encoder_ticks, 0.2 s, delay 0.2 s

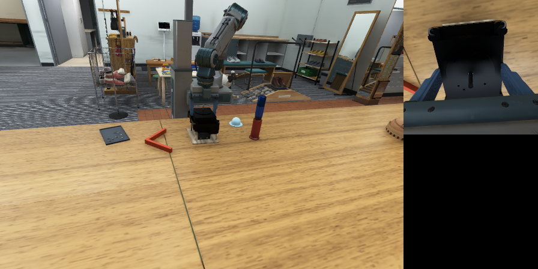R joints 87 45 -39 86 31 60 -41, -156 -533 117, 0 0 -100, 100 -5 0, 90. Torso joints 453. Base. Camera -413 -1338 458, 27 84 -47, 96 -27 6
3039,2563,1603,3032,2403,2727,1582,90,453,0,0,2048

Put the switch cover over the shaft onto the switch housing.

3038,2559,1602,3036,2401,2727,1581,80,453,0,0,2048
